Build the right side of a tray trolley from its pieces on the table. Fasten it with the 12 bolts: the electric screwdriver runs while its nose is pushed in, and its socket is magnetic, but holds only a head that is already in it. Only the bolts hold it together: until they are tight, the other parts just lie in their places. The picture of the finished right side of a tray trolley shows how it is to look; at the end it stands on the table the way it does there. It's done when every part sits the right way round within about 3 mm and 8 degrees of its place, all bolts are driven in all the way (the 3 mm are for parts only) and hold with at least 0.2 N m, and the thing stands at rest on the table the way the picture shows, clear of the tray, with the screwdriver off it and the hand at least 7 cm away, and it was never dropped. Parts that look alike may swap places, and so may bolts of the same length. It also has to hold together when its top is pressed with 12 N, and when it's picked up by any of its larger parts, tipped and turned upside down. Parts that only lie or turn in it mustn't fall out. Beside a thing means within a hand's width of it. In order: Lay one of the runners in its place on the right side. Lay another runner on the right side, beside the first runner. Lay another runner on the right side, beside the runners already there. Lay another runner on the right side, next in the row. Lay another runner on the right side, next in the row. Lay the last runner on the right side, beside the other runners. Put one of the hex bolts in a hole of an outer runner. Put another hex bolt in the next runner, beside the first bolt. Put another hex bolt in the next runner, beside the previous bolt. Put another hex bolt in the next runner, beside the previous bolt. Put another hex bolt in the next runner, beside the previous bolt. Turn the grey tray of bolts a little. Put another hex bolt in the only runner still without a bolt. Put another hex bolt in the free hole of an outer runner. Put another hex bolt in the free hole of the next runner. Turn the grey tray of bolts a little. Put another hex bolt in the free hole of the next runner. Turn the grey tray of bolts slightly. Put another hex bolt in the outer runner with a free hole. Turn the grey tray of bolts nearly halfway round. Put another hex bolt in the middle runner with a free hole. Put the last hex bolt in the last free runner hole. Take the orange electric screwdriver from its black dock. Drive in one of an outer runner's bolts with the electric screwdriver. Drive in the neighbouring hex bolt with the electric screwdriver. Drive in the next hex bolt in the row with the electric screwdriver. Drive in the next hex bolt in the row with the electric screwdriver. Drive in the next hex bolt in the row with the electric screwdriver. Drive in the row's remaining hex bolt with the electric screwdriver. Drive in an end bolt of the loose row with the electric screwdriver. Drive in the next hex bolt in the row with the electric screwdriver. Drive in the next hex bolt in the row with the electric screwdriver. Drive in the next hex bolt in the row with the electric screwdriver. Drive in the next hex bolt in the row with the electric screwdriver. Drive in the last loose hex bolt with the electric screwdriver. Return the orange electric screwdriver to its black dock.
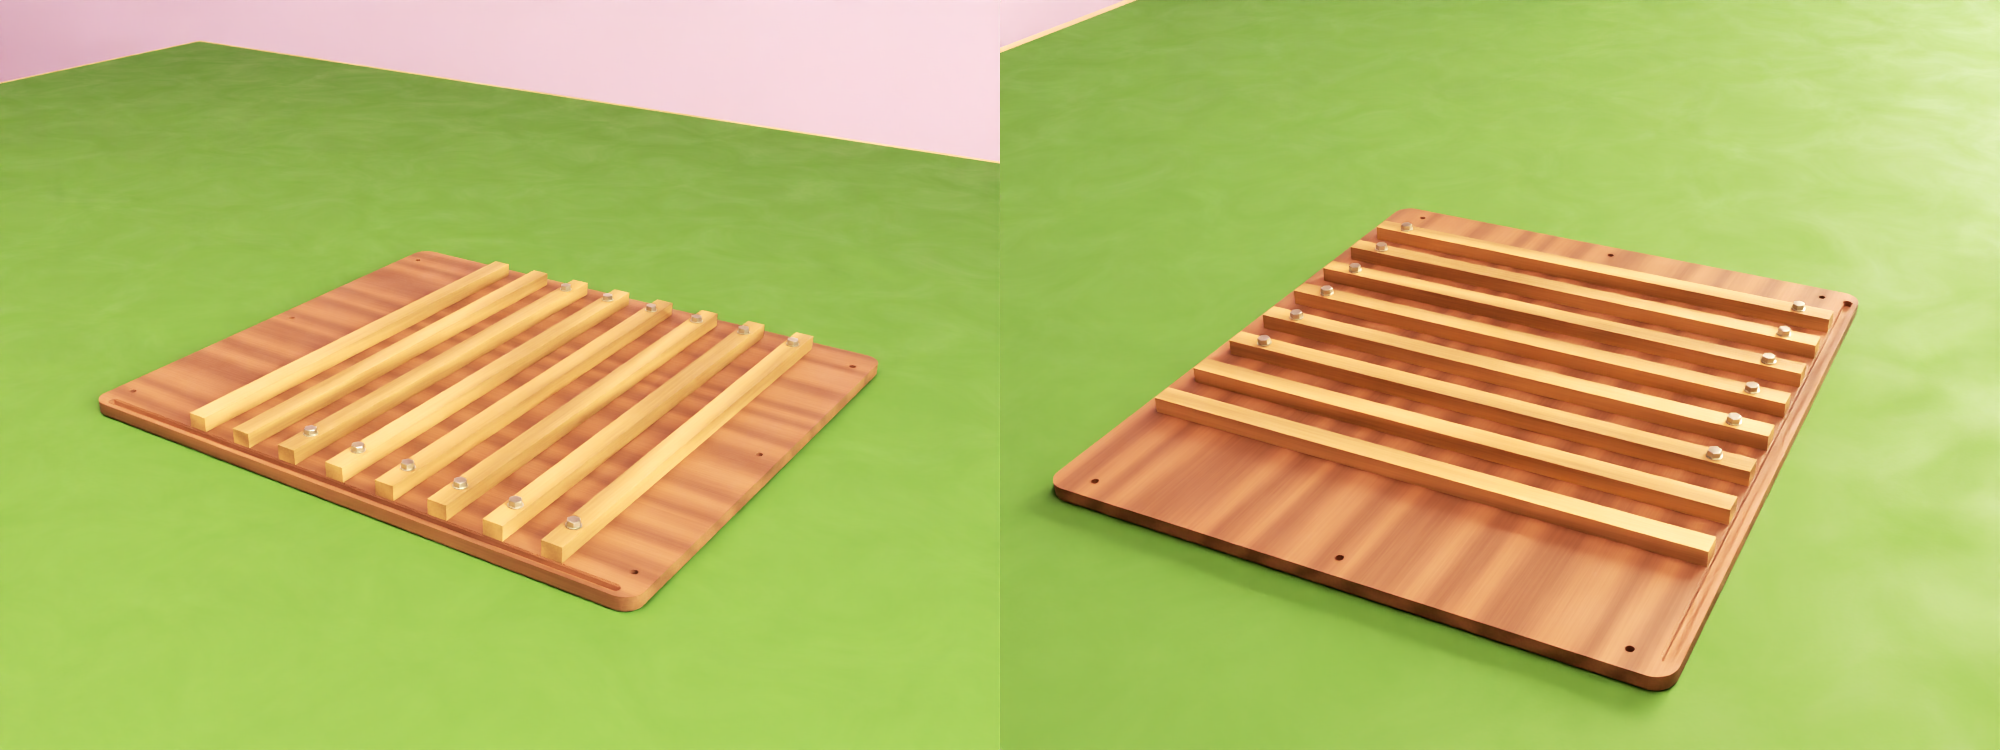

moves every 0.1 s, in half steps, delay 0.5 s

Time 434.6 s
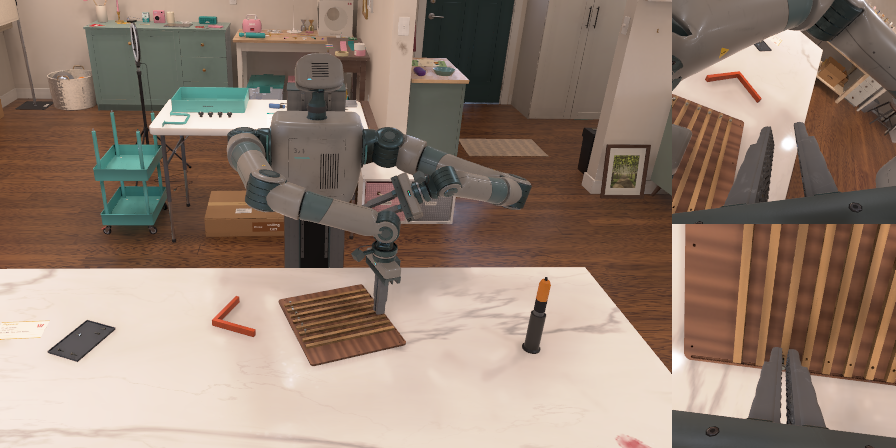C526 R533745598498600501465499594006e453662619 L516687631409542497467435569025e640686683

hold
hold
hold
hold
hold
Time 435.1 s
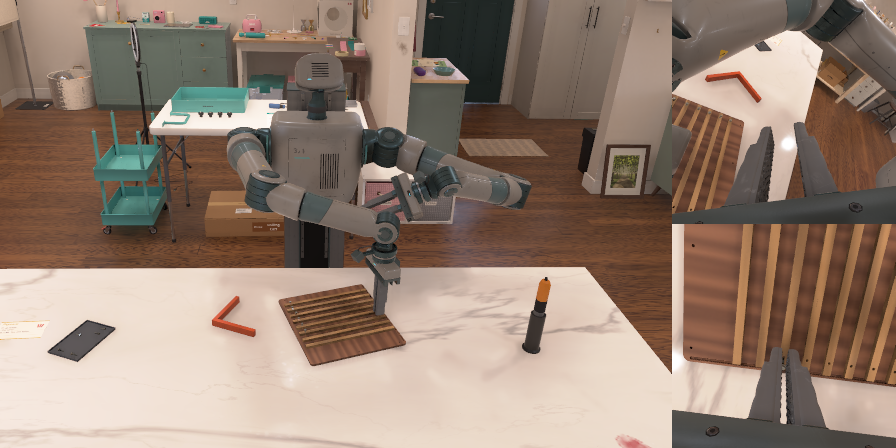C526 R533745598498600501465499594006e453662618 L516687631409542497467435569025e640686683

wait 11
R497500503
R497504503
R497506503
R497504503
R497504503
hold
R499502504
R499504504502500498500
R498504502507500486500
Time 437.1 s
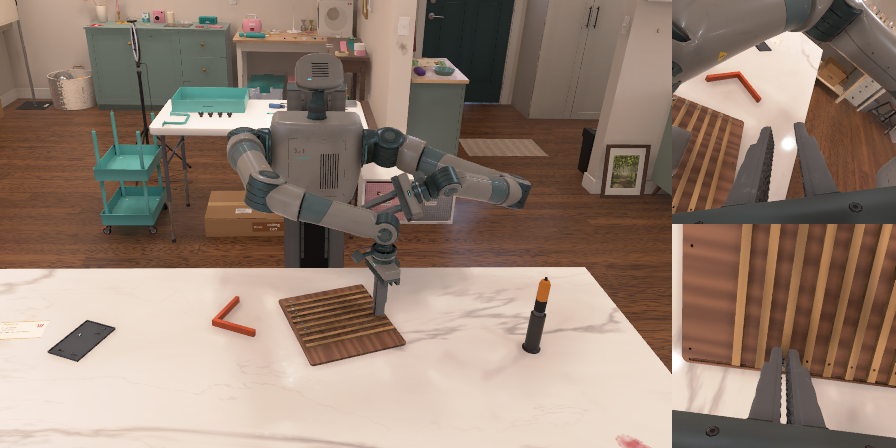C526 R533746598498600501465499594006e453662618 L516687631409542497467435569025e640686683

R496502501513500475500
R494504499515500466500
R494504499517500465500
R494502501515500468500
